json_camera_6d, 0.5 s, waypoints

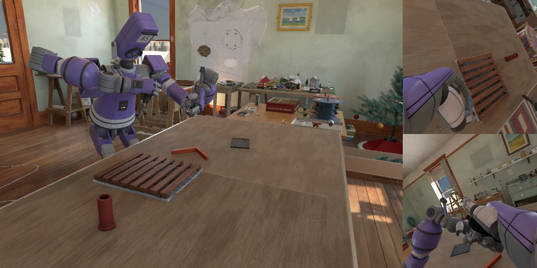R -182 -185 1212, 49 22 85, 87 -8 -48, 0, tips 67 95 79, 21 34 77, 5 30 65, -11 29 63. L -88 -111 1250, -89 43 -13, -44 -80 41, 0, tips 18 -42 107, 21 -50 108, 7 -44 66, -10 -42 58. Base. Camera 1237, 2 -96 -29
{"right": {"position": [-0.182, -0.185, 1.212], "rotation": [0.038, -0.973, 0.226, 0.872, -0.079, -0.483], "gripper": 0.000, "thumb": [0.067, 0.095, 0.079], "index": [0.021, 0.034, 0.077], "middle": [0.005, 0.030, 0.065], "ring": [-0.011, 0.029, 0.063]}, "left": {"position": [-0.088, -0.111, 1.250], "rotation": [-0.071, -0.428, -0.901, -0.443, -0.796, 0.413], "gripper": 0.000, "thumb": [0.018, -0.042, 0.107], "index": [0.021, -0.050, 0.108], "middle": [0.007, -0.044, 0.066], "ring": [-0.010, -0.042, 0.058]}, "base": [0.000, 0.000, 0.000]}

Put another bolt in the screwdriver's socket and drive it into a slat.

{"right": {"position": [-0.183, -0.187, 1.213], "rotation": [0.039, -0.973, 0.228, 0.868, -0.080, -0.489], "gripper": 0.000, "thumb": [0.064, 0.096, 0.079], "index": [0.021, 0.034, 0.073], "middle": [0.005, 0.033, 0.061], "ring": [-0.011, 0.031, 0.062]}, "left": {"position": [-0.090, -0.112, 1.251], "rotation": [-0.073, -0.437, -0.897, -0.445, -0.790, 0.421], "gripper": 0.000, "thumb": [0.018, -0.051, 0.101], "index": [0.021, -0.042, 0.102], "middle": [0.007, -0.044, 0.066], "ring": [-0.010, -0.042, 0.058]}, "base": [-0.049, -0.061, 0.246]}
